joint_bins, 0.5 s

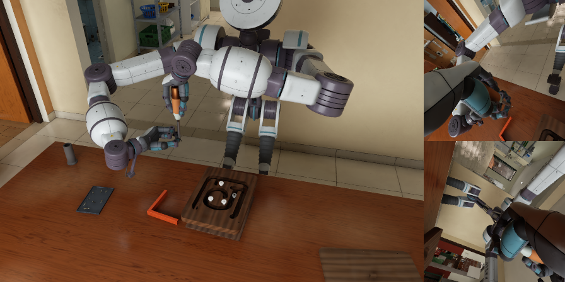R joints 107 58 -93 97 -11 107 -8, 521 -184 244, -34 94 -4, -94 -33 9, 0, tips 25 49 133, 28 67 135, 9 55 83. L joints 128 17 -78 104 -60 73 140, 521 -187 370, 6 1 -100, 59 81 4, 25, tips 22 -32 153, 34 -77 154, 9 -78 154. Torso joints 393. Base. Camera 1540 242 971, -79 -23 -56, -27 96 -2

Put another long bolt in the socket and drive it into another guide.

128 128 128 128 128 128 128 0 128 128 128 128 128 128 128 128 128 133 126 132 124 133 133 129 21 128 128 128 128 128 128 128 128 128 128 128 128 128
